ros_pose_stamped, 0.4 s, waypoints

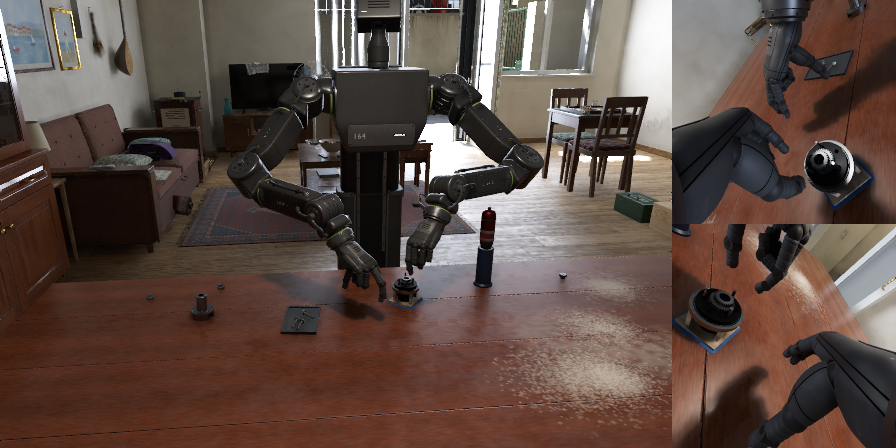R 549 -110 63, 0 0 -100, 64 76 0, 81, tips 12 -10 103, 19 89 104, 5 89 106, -9 34 56, -18 33 50. L 510 18 95, 1 -6 -100, -72 69 -4, 18, tips 13 -18 105, 13 -61 105, 5 -36 62, -8 -33 56, -18 -33 50. Base. Camera 1563 -251 582, -94 8 -33, 8 100 -1
right_pose: {position: {x: 0.5492, y: -0.1095, z: 0.0627}, orientation: {x: -0.343, y: -0.939, z: -0.002, w: 0.001}}
right_gripper: {position: 0.0806}
right_thumb: {thumb_x: 0.0123, thumb_y: -0.0104, thumb_z: 0.1029}
right_index: {index_x: 0.0194, index_y: 0.0893, index_z: 0.1041}
right_middle: {middle_x: 0.0051, middle_y: 0.0891, middle_z: 0.1057}
right_ring: {ring_x: -0.0085, ring_y: 0.0336, ring_z: 0.0557}
right_little: {little_x: -0.0182, little_y: 0.0330, little_z: 0.0502}
left_pose: {position: {x: 0.5105, y: 0.0184, z: 0.0947}, orientation: {x: 0.393, y: -0.919, z: 0.027, w: 0.008}}
left_gripper: {position: 0.0183}
left_thumb: {thumb_x: 0.0128, thumb_y: -0.0176, thumb_z: 0.1045}
left_index: {index_x: 0.0126, index_y: -0.0605, index_z: 0.1052}
left_middle: {middle_x: 0.0055, middle_y: -0.0364, middle_z: 0.0618}
left_ring: {ring_x: -0.0083, ring_y: -0.0334, ring_z: 0.0556}
left_little: {little_x: -0.0181, little_y: -0.0328, little_z: 0.0496}
base: {forward: 0.0000, left: 0.0000, turn_left: 0.000}

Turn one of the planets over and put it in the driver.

right_pose: {position: {x: 0.5400, y: -0.1388, z: 0.0663}, orientation: {x: -0.347, y: -0.938, z: 0.001, w: 0.001}}
right_gripper: {position: 0.0498}
right_thumb: {thumb_x: 0.0124, thumb_y: 0.0115, thumb_z: 0.1040}
right_index: {index_x: 0.0203, index_y: 0.0697, index_z: 0.1053}
right_middle: {middle_x: 0.0050, middle_y: 0.0722, middle_z: 0.1050}
right_ring: {ring_x: -0.0086, ring_y: 0.0335, ring_z: 0.0556}
right_little: {little_x: -0.0181, little_y: 0.0330, little_z: 0.0503}
left_pose: {position: {x: 0.5059, y: 0.0250, z: 0.1133}, orientation: {x: 0.398, y: -0.917, z: 0.023, w: 0.006}}
left_gripper: {position: 0.0181}
left_thumb: {thumb_x: 0.0121, thumb_y: -0.0172, thumb_z: 0.1045}
left_index: {index_x: 0.0126, index_y: -0.0598, index_z: 0.1052}
left_middle: {middle_x: 0.0054, middle_y: -0.0365, middle_z: 0.0619}
left_ring: {ring_x: -0.0083, ring_y: -0.0339, ring_z: 0.0552}
left_little: {little_x: -0.0180, little_y: -0.0328, little_z: 0.0496}
base: {forward: -0.0001, left: -0.0002, turn_left: 0.000}
